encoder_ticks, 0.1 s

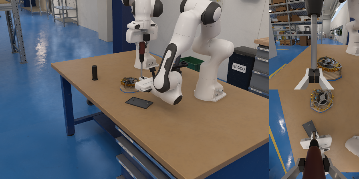R joints 23 25 38 88 -16 72 -27, 458 178 346, 0 0 -100, -100 0 0, 35. L joints -21 29 13 145 91 93 6, 457 189 150, 17 -97 17, -98 -18 0, 1. Camera 1313 1358 713, -52 -76 -40, -83 56 2
2310,2334,2476,3045,1868,2871,1737,35,1808,2381,2199,3694,3085,3107,2120,1

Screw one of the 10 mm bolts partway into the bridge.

2311,2336,2475,3045,1866,2872,1738,25,1807,2381,2199,3695,3085,3110,2124,15
